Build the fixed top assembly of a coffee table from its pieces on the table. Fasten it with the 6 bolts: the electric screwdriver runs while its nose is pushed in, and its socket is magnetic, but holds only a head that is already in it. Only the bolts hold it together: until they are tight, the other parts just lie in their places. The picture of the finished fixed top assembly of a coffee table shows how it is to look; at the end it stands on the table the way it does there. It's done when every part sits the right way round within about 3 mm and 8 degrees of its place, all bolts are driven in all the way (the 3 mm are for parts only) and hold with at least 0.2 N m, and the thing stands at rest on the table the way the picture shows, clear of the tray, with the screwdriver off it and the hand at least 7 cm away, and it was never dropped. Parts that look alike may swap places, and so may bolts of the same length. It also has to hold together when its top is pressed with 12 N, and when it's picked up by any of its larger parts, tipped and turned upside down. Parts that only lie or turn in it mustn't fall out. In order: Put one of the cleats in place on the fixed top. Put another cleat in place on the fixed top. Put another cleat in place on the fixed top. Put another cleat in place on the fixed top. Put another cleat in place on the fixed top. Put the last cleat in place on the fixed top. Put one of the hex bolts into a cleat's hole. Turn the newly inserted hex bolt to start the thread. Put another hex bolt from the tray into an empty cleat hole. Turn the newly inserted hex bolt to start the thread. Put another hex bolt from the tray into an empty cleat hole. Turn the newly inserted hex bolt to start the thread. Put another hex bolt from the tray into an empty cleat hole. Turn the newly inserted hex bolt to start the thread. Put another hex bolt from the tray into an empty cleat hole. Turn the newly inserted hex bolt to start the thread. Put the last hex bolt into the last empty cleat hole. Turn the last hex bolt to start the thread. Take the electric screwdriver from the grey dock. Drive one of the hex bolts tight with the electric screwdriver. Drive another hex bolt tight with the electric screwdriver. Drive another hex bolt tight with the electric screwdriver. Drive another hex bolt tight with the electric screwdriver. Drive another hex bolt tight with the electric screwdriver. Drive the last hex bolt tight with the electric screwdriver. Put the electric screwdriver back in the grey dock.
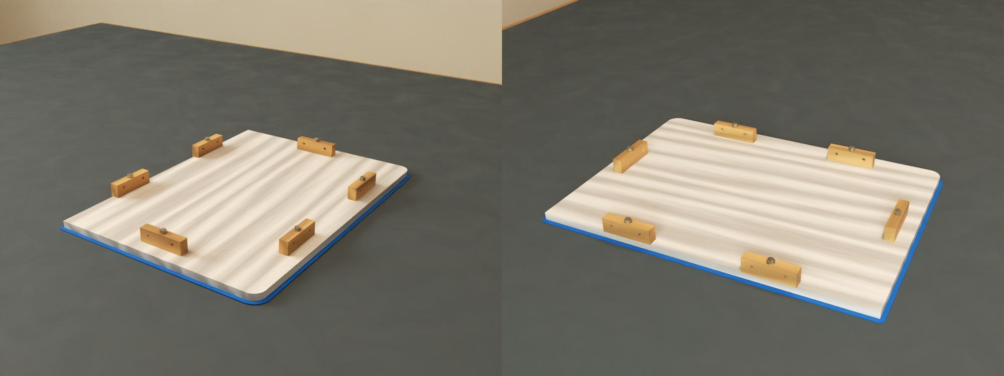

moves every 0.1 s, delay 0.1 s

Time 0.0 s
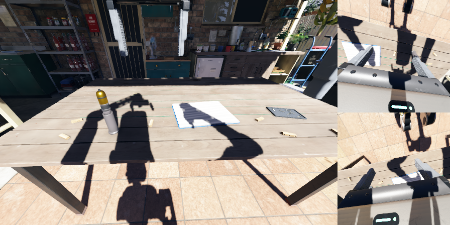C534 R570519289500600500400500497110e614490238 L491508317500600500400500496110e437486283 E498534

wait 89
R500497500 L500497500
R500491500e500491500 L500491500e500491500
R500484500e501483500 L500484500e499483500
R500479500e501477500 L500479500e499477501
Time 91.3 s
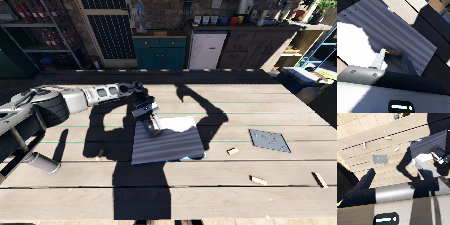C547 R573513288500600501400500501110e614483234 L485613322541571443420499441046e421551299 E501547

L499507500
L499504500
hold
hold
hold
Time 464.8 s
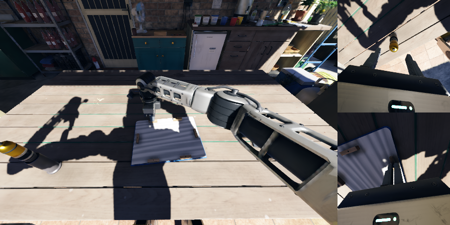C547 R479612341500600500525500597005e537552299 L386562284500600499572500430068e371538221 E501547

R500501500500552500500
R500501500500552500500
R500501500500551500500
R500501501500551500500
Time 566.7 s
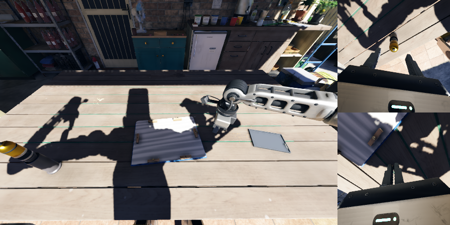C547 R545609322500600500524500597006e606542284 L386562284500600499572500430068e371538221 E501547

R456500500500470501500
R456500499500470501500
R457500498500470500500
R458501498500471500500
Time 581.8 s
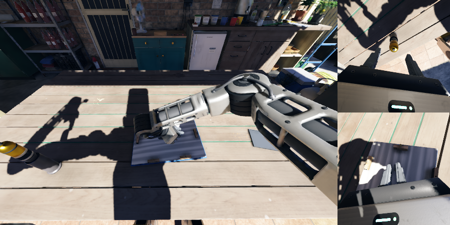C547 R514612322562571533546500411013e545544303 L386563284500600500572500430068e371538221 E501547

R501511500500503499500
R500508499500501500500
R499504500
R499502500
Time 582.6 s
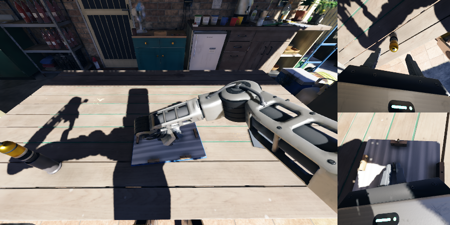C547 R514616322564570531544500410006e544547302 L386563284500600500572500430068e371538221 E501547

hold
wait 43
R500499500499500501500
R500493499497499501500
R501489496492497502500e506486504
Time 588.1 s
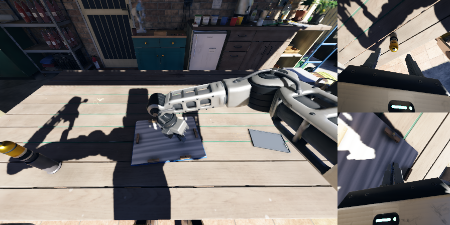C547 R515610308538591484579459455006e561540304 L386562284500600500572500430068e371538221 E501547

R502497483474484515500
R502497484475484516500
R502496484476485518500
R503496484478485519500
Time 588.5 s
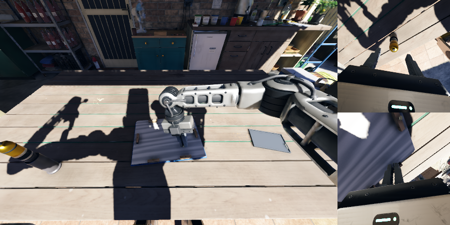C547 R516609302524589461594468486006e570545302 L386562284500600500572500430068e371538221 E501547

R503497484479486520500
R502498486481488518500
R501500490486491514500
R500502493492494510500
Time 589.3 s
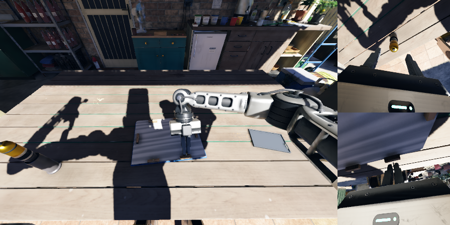C547 R517609295508578438599498511006e576552299 L386562284500600499572500430068e371538221 E501547

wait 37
R500501500
R500502499
R500502499
R500502500
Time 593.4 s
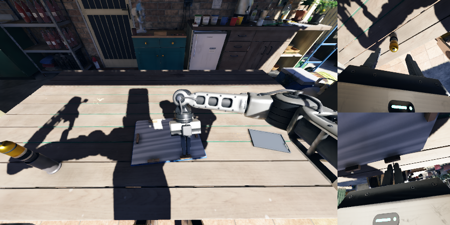C547 R517609295508578438599498511006e576552299 L386562284500600499572500430068e371538221 E501547

R500502500
R500502500
R500502500
hold
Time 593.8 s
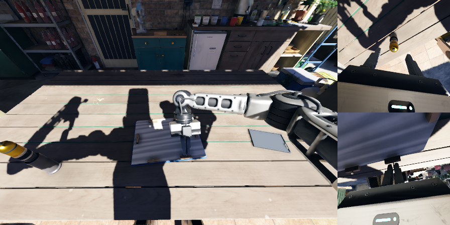C547 R517610295508578438599498511006e576552299 L386562284500600500572500430068e371538221 E501547

R500501500
R500502500
R500503500
R500504500
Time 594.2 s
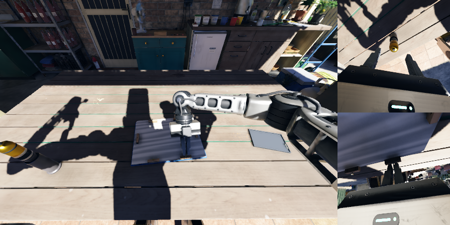C547 R517611295508578438599498511006e576553299 L386562284500600500572500430068e371538221 E501547

R500505500
R500505500
hold
hold
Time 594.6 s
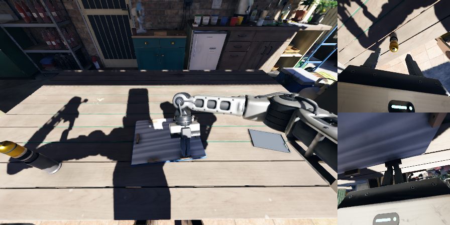C547 R517613295508578438599498511006e576553298 L386562284500600499572500430068e371538221 E501547

R500501500
hold
hold
R499500500
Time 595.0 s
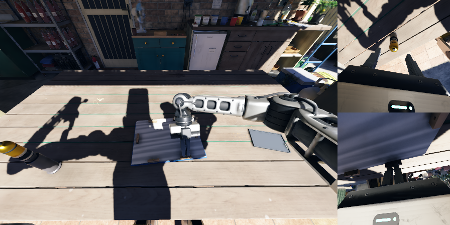C547 R517613295508578438599498511006e576554298 L386562284500600499572500430068e371538221 E501547

hold
hold
hold
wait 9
R500501500
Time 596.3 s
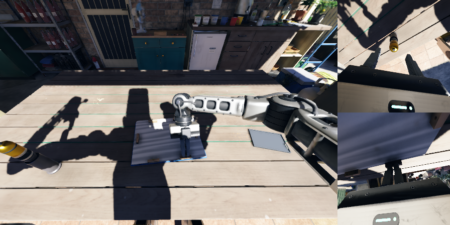C547 R517613295508578438599498511006e575554298 L386562284500600499572500430068e371538221 E501547

hold
R500501500
R500501500500500500514
R500500500500500500506
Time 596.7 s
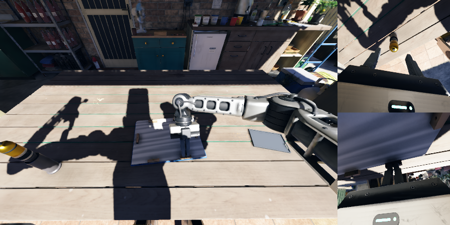C547 R517614295508578438599498511006e575554298 L386562284500600500572500430068e371538221 E501547

R500500500
hold
hold
hold
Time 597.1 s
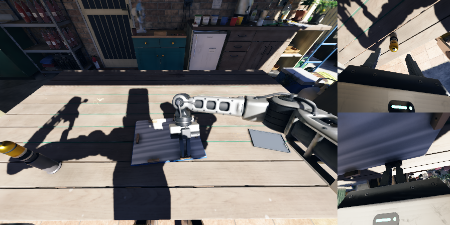C547 R517614295508578438599498511012e575554298 L386562284500600499572500430068e371538221 E501547

R500500500500500500509
hold
R500500500501500500500
R500499500509500501500
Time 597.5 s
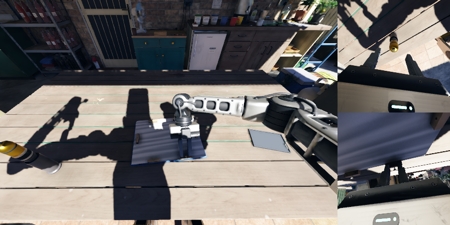C547 R517614295508578438599498511021e576554298 L386562284500600499572500430068e371538221 E501547

R501498499518500502500
R501497498528500504500
R500497498534499505500
R500496498532493506500
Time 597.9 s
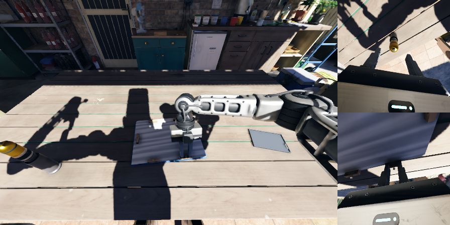C547 R517613294504596474599499511021e585548297 L386562284500600499572500430068e371538221 E501547

R500496499526484506500
R500498499516469505500
R500500499506455503500e500488502
R500500500501448500500
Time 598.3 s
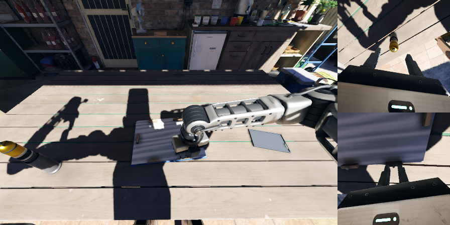C547 R517612294500600500585500553021e588544296 L386562284500600500572500430068e371538221 E501547

R500500500500446500500
R500500500500446500500
R500500500500447500500
R500500500499448500500
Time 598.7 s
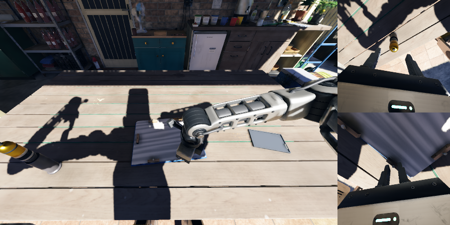C547 R517612294500600501530499596021e587540297 L386563284500600499572500430068e371538221 E501547

R501500500500451500500e497489503
R500500500500463500500 Le500500500
R500499500500478500500
R500500500500490500500
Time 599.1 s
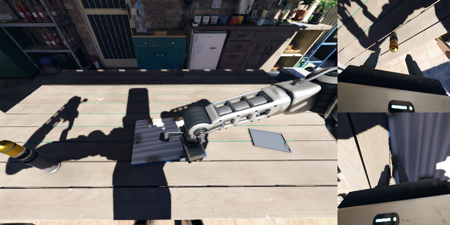C547 R517612294500600501465499594021e586536298 L386563284500600500572500430068e371538221 E501547

hold
R500500500
hold
hold
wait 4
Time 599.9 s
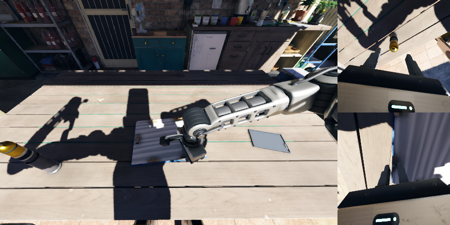C547 R517612294500600500463500593021e586536298 L386563284500600500572500430068e371538221 E501547

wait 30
R500500500500500500495
R500501501
hold
R500501500
R500501500500500500484
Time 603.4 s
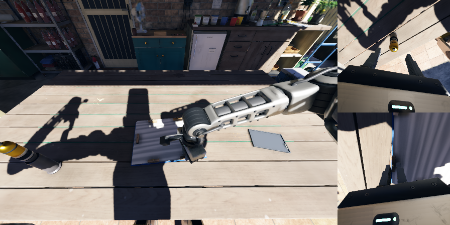C547 R517612294500600500463500593016e586536298 L386563284500600500572500430068e371538221 E501547

hold
R500500500500501500500
R500501500500517500500
R500501500500537500500
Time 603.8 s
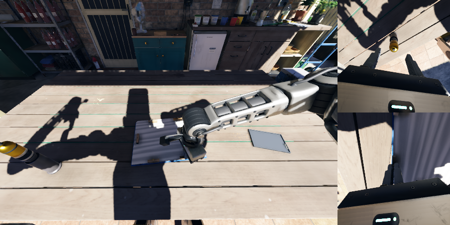C547 R517612294500600500472500596005e586536298 L386563284500600500572500430068e371538221 E501547

R500502500500548500500
R500502500500551500500
R500502500500552500500
R500502500500552500500
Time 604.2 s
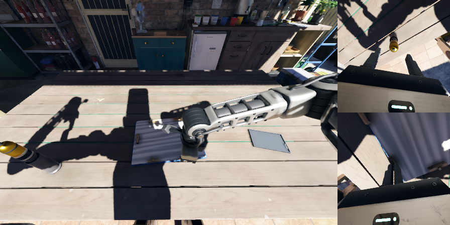C547 R517612294500600500545500589005e587541297 L386563284500600500572500430068e371538221 E501547

R500502500500551500500
R500502500500551500500e503509497
R500502500500551500500
R500502500500551500500
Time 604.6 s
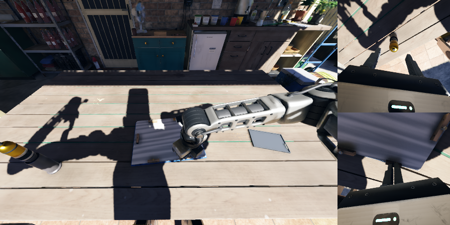C547 R517612294500600500591500542005e588546296 L386563284500600500572500430068e371538221 E501547

R500502500500552500500
R500502500500552500500
R501502500500551500500e502510496
R501502500500551500500
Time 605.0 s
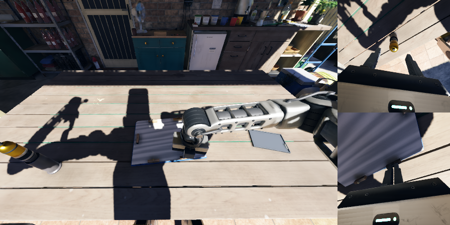C547 R517612294500600500595500467005e589550294 L386563284500600500572500430068e371538221 E501547

R501502500500551500500
R501502500500550500500
R501502500500537500500
R501502500500519499514
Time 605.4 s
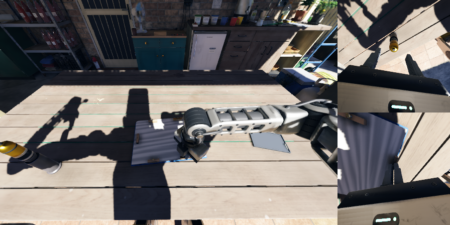C547 R517612294499600500549501413005e590555292 L386563284500600500572500430068e371538221 E501547

R501502500500507499505
R500501500
hold
R500500500500499500505
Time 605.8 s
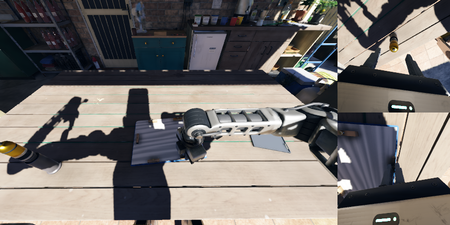C547 R517613294500600500539500408009e589556292 L386562284500600499572500430068e371538221 E501547

R500500501500482500500e500492503
R500499501500461500500
R500499500500449500500
R500500499500446500500
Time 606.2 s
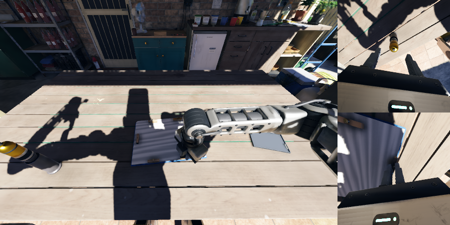C547 R517613294500600500571500429009e589552293 L386563284500600500572500430068e371538221 E501547

R499500499500446500500
R500499500500447500500
R500499500500447500500e498486505
R501500500500447500500
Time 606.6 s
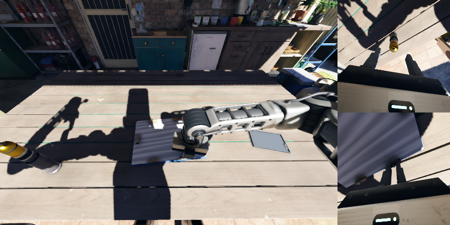C547 R517613294500600500600500503014e589547295 L386563284500600499572500430068e371538221 E501547

R500500500500446500500
R500500500500446500500
R500500500500447500500
R500501501500447500500e496487504
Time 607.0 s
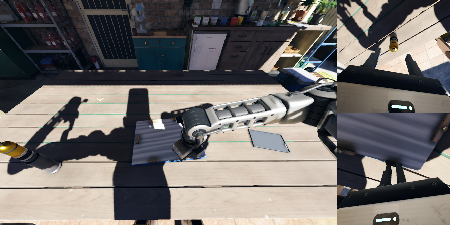C547 R517613294500600500567500575014e588543297 L386563284500600499572500430068e371538221 E501547

R499500500500446500500
R500499500500446500500
R501500500500447500500
R500500500500447500500
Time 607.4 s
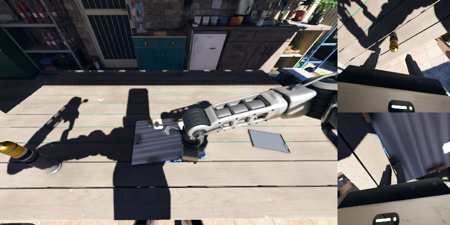C547 R517613294500600500492499600014e587538298 L386563284500600500572500430068e371538221 E501547

R500499500500446500500
R499499500500446500500e496488503
R500500501500447500500
R499500500500447500500
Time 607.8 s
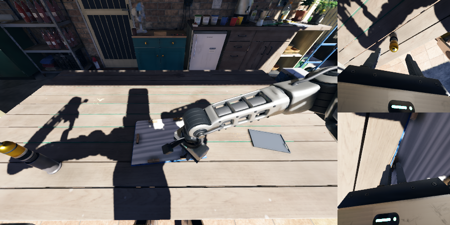C547 R517612294499600501422499563014e585533299 L386562284500600499572500430068e371538221 E501547

R500500500500447500500
R500500500500446500500
R500501500500446499500e495489502
R500500500500447500500
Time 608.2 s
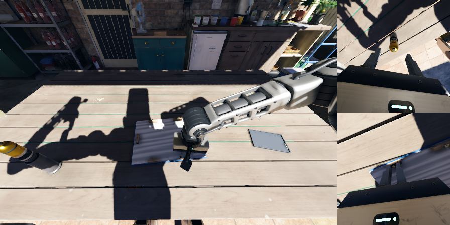C547 R517612294499600500401499487014e583529300 L386562284500600500572500430068e371538221 E501547

R500500500500447500500
R500500500500446500500
R500500500500446500500e494490502
R500500500500448500500 Le500498499
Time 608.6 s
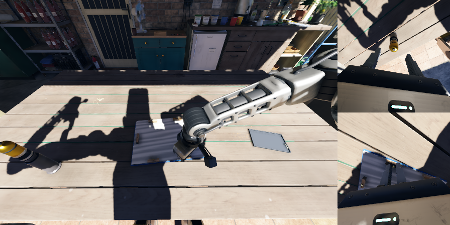C547 R517612294499600500441499419014e582526300 L386562284500600500572500430068e371537221 E501547

R501500500500462500500
R500500500500481500500
R500499500500494500500
hold
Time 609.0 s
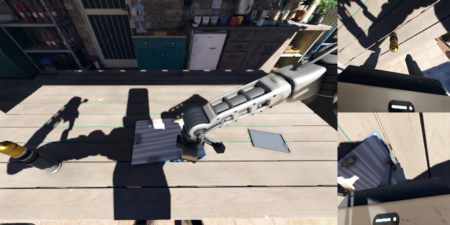C547 R517612294499600500484500401014e581525300 L386562284500600500572500430068e371538221 E501547

R500500500500500500500
hold
R500500500
hold
R500500500500500500486
hold
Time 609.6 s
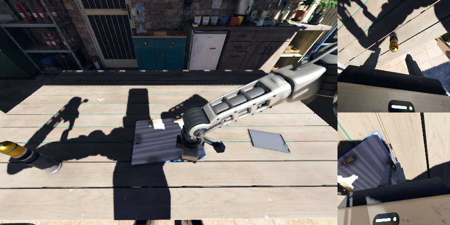C547 R517612294499600500484500401005e581525300 L386563284500600500572500430068e371538221 E501547

hold
hold
R500500500500505500500
R500501500500525500500
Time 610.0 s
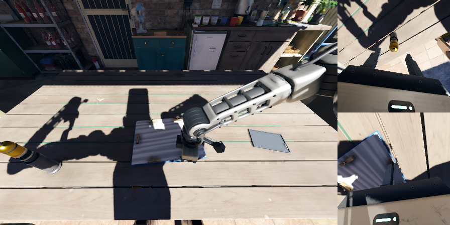C547 R517612294499600500482500402005e581525300 L386563284500600499572500430068e371538221 E501547

R500501500500545500500e502505500
R500501500500553500500 Le500500500
R500501500500554500500e503508499
R500501500500554500500
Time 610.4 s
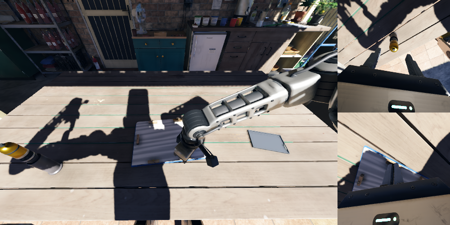C547 R517613294499600500420500440005e583528300 L386563284500600499572500430068e371538221 E501547

R500501501500554500500
R500501501500555500500
R500501500500555500500e503508499
R500501500500555500500
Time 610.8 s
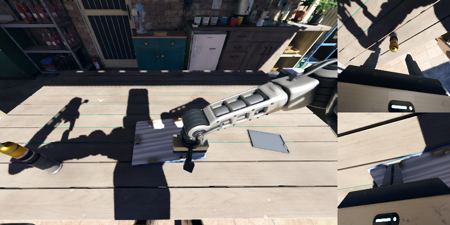C547 R517612294500600500404500528005e584531300 L386562284500600500572500430068e371537221 E501547

R500501500500554500500
R500501500500554500500
R501501500500554500500
R501501500500555500500
